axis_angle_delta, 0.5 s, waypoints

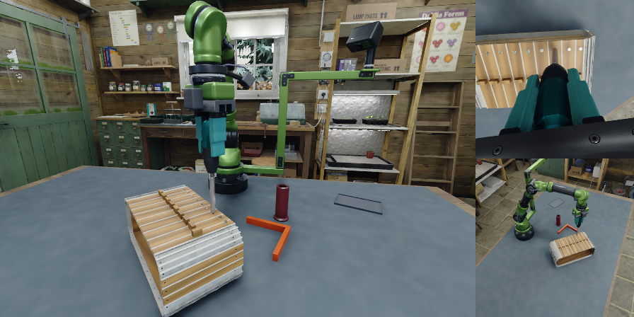R 451 70 271, -1 1 -100, 59 80 0, 31. Camera 864 198 366, -95 -17 -26, -18 98 0

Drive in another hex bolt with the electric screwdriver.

position: 0.0 0.0 -0.6; rotation: 0.95 -0.02 0.30 0.2; gripper: 0.0
